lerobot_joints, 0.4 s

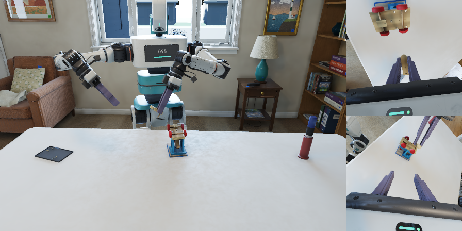R joints 70 76 -58 98 -62 76 -83, 473 -289 262, 20 62 -76, 93 12 34, 64. L joints 77 10 -65 81 -102 82 -28, 518 -93 223, 12 -46 -88, 99 -3 15, 19. Torso joints 352. Base. Camera 1511 -280 642, -89 22 -40, 24 97 0
{"right_j1.pos": 69.7, "right_j2.pos": 75.5, "right_j3.pos": -58.2, "right_j4.pos": 98.4, "right_j5.pos": -61.8, "right_j6.pos": 76.4, "right_j7.pos": -82.7, "right_grip.pos": 50, "left_j1.pos": 77.0, "left_j2.pos": 10.0, "left_j3.pos": -65.0, "left_j4.pos": 81.4, "left_j5.pos": -102.0, "left_j6.pos": 81.7, "left_j7.pos": -27.8, "left_grip.pos": 15, "t1.pos": 351.8, "forward.pos": 0.0, "left.pos": 0.0, "turn_left.pos": 0.0}

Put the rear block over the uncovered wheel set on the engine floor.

{"right_j1.pos": 67.8, "right_j2.pos": 76.6, "right_j3.pos": -59.9, "right_j4.pos": 91.8, "right_j5.pos": -69.9, "right_j6.pos": 82.9, "right_j7.pos": -94.5, "right_grip.pos": 42, "left_j1.pos": 82.0, "left_j2.pos": 7.9, "left_j3.pos": -72.5, "left_j4.pos": 76.6, "left_j5.pos": -102.8, "left_j6.pos": 85.0, "left_j7.pos": -65.8, "left_grip.pos": 0, "t1.pos": 351.7, "forward.pos": 0.1, "left.pos": -0.1, "turn_left.pos": 0.0}
